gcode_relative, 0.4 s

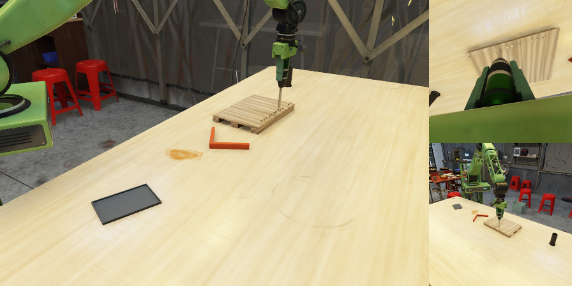R 991 40 159, -1 0 -100, -88 -47 1, 37. Base. Camera 241 -951 506, 38 81 -45, 90 -43 0

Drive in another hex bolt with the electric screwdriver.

G91 G1 X-2.1 Y1.1 Z-4.7 A0.0 B0.0 C0.0 S0.0
